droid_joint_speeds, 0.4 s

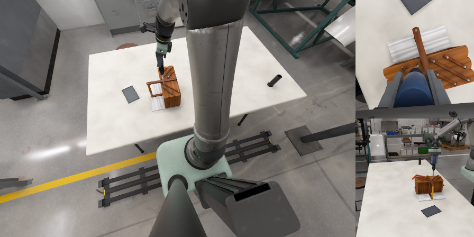R joints -10 18 -9 104 21 55 96, 535 80 342, 7 25 -96, 96 -27 0, 34. Torso joints 576. Base. Camera -10 134 804, 39 -11 -91, -28 -96 0

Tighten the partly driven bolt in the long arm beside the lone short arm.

[0.00, 0.02, 0.00, -0.03, 0.00, 0.01, 0.01, 0.78, 0.000, 0.000, 0.000, 0.000]
